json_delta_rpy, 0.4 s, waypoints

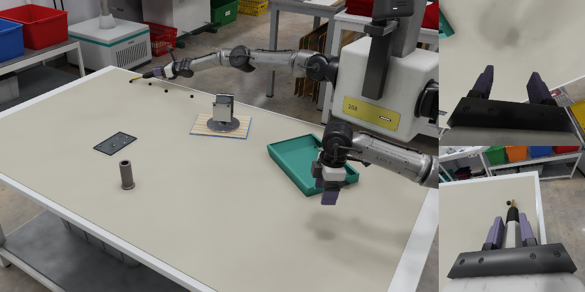R 182 -1066 80, 35 -91 -24, -93 -36 0, 28. L 550 110 166, 3 -3 -100, 71 71 0, 64. Base. Camera 1416 537 899, -61 -58 -53, -69 72 -1

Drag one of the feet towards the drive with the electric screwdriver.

{"right": {"position": {"x": 85.3, "y": 49.5, "z": -1.9}, "rotation": {"roll": -0.2, "pitch": -0.1, "yaw": 26.6}, "grip": 0.00}, "left": {"position": {"x": 0.3, "y": -0.6, "z": 0.1}}}
